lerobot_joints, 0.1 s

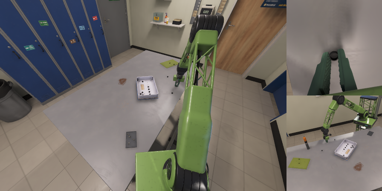R joints 17 50 99 -1 31 0, 856 -251 3, 0 0 -100, 30 95 0, 16. Torso joints 583. Base. Head -4 46. Camera 20 189 745, 69 -5 -72, -7 -100 0
{"j1.pos": 17.5, "j2.pos": 49.6, "j3.pos": 99.3, "j4.pos": -0.8, "j5.pos": 30.8, "j6.pos": 0.5, "grip.pos": 15, "t1.pos": 582.5, "forward.pos": 0.0, "left.pos": 0.0, "turn_left.pos": 0.0, "pan.pos": -4.0, "tilt.pos": 46.0}

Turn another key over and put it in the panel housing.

{"j1.pos": 17.1, "j2.pos": 49.0, "j3.pos": 99.2, "j4.pos": -0.8, "j5.pos": 31.4, "j6.pos": 0.3, "grip.pos": 7, "t1.pos": 582.6, "forward.pos": 0.0, "left.pos": 0.0, "turn_left.pos": 0.0, "pan.pos": -4.0, "tilt.pos": 46.0}
